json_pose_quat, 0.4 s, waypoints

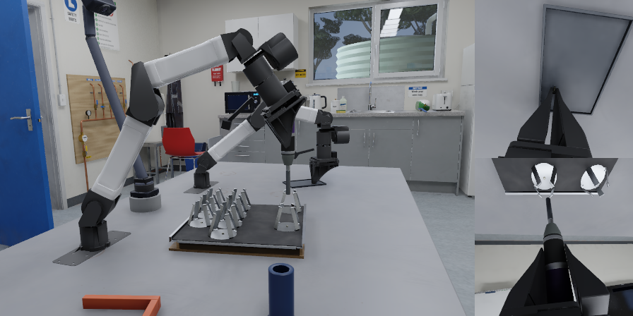R 489 -121 240, 52 21 -83, -38 92 0, 33. L 483 437 16, 2 2 -100, -50 87 1, 6. Camera 672 -941 344, -34 93 -16, 94 34 -3
{"right": {"position": [0.489, -0.121, 0.240], "rotation": [0.286, -0.186, 0.938, 0.057], "gripper": 0.033}, "left": {"position": [0.483, 0.437, 0.016], "rotation": [0.011, -0.258, 0.966, 0.006], "gripper": 0.006}}

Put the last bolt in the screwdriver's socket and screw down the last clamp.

{"right": {"gripper": 0.023}, "left": {"position": [0.486, 0.439, 0.020], "rotation": [0.017, -0.258, 0.966, 0.007], "gripper": 0.005}}
